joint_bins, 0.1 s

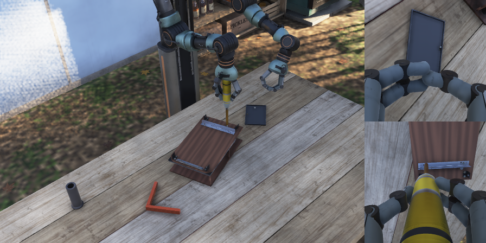R joints 16 -4 93 -3 -108 159, 499 -209 1029, 1 1 -100, -93 -36 -1, 23, tips 0 -21 145, 12 20 147, -12 19 146. L joints 6 0 69 35 -78 43, 430 109 869, 0 -56 -83, -62 -65 44, 0, tips 0 5 129, 12 -3 129, -12 -4 130. Torso joints 943. Base. Camera 1503 -1125 2012, -64 44 -63, 62 78 -8

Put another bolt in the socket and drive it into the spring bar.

128 129 128 129 128 128 18 128 128 128 128 128 128 128 128 128 128 128 129 128 128 128 0 128 128 128 128 128 128 128 128 128 128 128 134 128
